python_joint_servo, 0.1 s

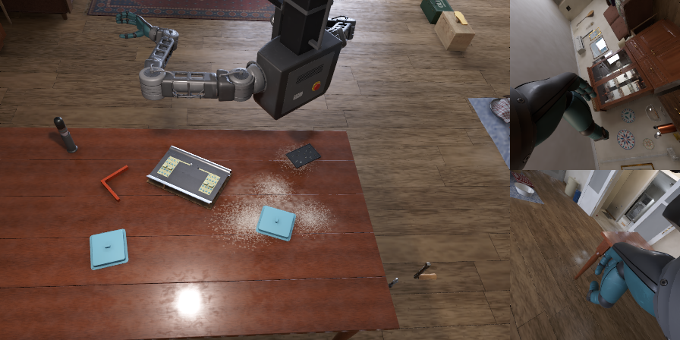R joints 47 65 -61 108 100 -116 -133, 336 -347 115, -9 -1 -100, -100 5 9, 7, tips 18 31 106, 18 63 107, 7 43 74, -10 40 66. L joints 92 61 -100 106 -13 -80 19, 658 434 407, 35 94 4, -91 35 -22, 75, tips 15 -2 125, 21 -92 126, 4 -92 125, -12 -92 122. Torso joints 409. Base. Camera -826 977 1419, 42 -42 -80, -63 -77 8
right.servo_j([0.816, 1.139, -1.065, 1.878, 1.738, -2.019, -2.321])
right.gripper.move(0.007)
right.move_thumb(0.018, 0.031, 0.106)
right.move_index(0.018, 0.063, 0.107)
right.move_middle(0.007, 0.043, 0.074)
right.move_ring(-0.010, 0.040, 0.066)
left.servo_j([1.603, 1.057, -1.744, 1.851, -0.221, -1.391, 0.329])
left.gripper.move(0.075)
left.move_thumb(0.015, -0.002, 0.125)
left.move_index(0.021, -0.092, 0.126)
left.move_middle(0.004, -0.092, 0.125)
left.move_ring(-0.012, -0.092, 0.122)
torso.move(0.409)
base.move(0.000, 0.000, 0.000)

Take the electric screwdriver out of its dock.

right.servo_j([0.814, 1.138, -1.066, 1.876, 1.736, -2.016, -2.324])
right.gripper.move(0.008)
right.move_index(0.018, 0.064, 0.107)
right.move_middle(0.007, 0.044, 0.073)
right.move_ring(-0.010, 0.040, 0.065)
left.servo_j([1.562, 1.047, -1.737, 1.715, -0.266, -1.357, 0.414])
torso.move(0.410)
